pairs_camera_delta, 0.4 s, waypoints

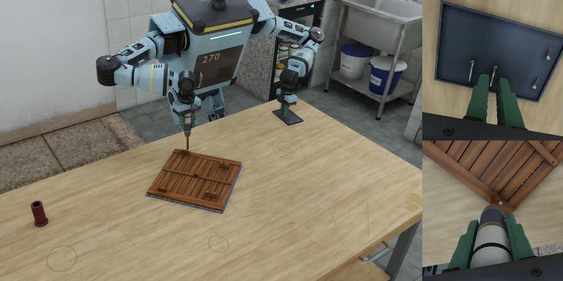R -102 -64 1790, -2 82 57, -82 31 -48, 31. L 376 -141 2171, -3 82 57, 47 51 -72, 12. Base. Camera 1143, 3 -82 -57

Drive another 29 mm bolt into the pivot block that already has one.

R: position x=+0 y=-1 z=+2 rotation rx=-0.5 ry=+0.3 rz=-0.4 grip=-30 | L: position x=+0 y=+0 z=+0 rotation rx=-0.4 ry=+0.3 rz=+0.7 | base forward=+0 left=+0 turn_left=+0.0
